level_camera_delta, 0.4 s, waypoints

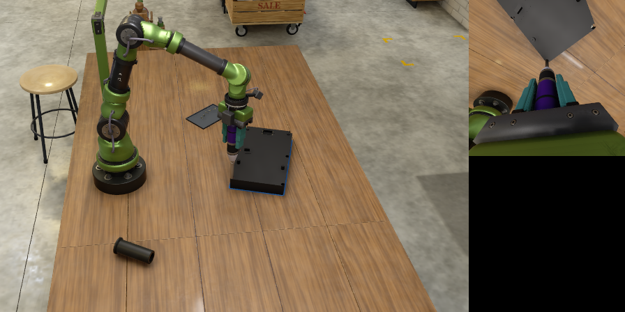R 24 958 1323, -4 100 -4, 80 1 -60, 37. Camera 1902, 2 61 79, 100 -3 0

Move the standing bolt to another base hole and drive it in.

R500498500500500500492
